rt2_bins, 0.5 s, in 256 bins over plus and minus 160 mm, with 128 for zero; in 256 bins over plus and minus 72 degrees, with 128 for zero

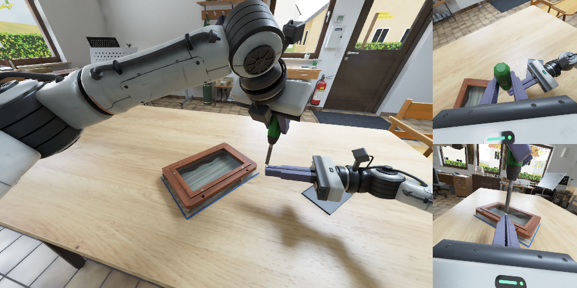R 506 -160 115, 34 92 -17, 94 -35 0, 2. L 520 -158 258, 55 -45 -70, -64 -77 0, 30. Base. Camera 159 0 439, 84 0 -55, 0 -100 0

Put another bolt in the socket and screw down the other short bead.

0 128 128 128 128 128 128 248 128 128 118 128 128 128 255 128 128 128
